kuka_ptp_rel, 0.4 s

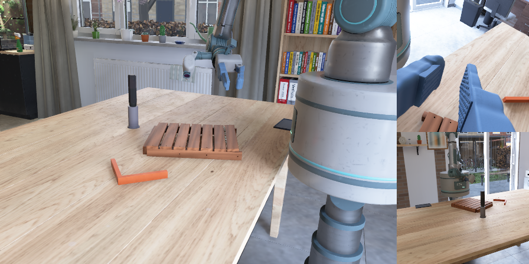R joints 24 52 110 33 83 10, 372 -6 230, -46 81 -38, 87 50 0, 22. Torso joints 285. Base. Camera 66 942 405, 37 -87 -32, -92 -40 3

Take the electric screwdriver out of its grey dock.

PTP_REL {A1 0.04, A2 0.02, A3 -0.05, A4 -0.03, A5 0.05, A6 -0.01}
SET_base({forward 0.0, left -11.9, turn_left -0.01})
